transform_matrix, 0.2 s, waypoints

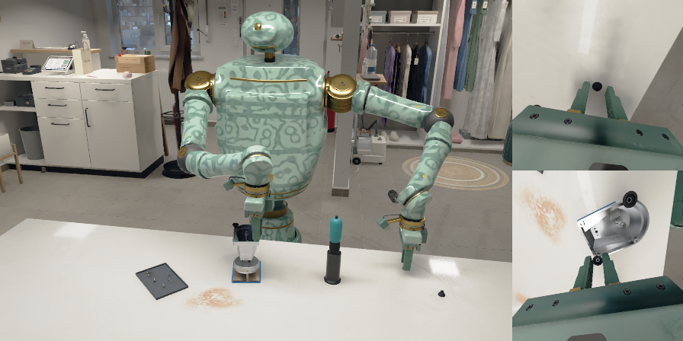R 481 37 141, 0 0 -100, -100 0 0, 18. L 360 460 22, -1 0 -100, -100 0 1, 30. Base. Camera 1554 244 735, -92 -18 -35, -19 98 0
right matrix: -0.001 -1.000 -0.001 0.481 -1.000 0.001 0.002 0.037 -0.002 0.001 -1.000 0.141; gripper: 0.018
left matrix: 0.003 -1.000 -0.006 0.360 -1.000 -0.003 -0.002 0.460 0.002 0.006 -1.000 0.022; gripper: 0.030
base: 0.000 0.000 0.000

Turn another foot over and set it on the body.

right matrix: -0.002 -1.000 0.003 0.482 -1.000 0.002 0.004 0.037 -0.004 -0.003 -1.000 0.136; gripper: 0.017
left matrix: 0.002 -1.000 -0.001 0.361 -1.000 -0.002 -0.004 0.461 0.004 0.001 -1.000 0.013
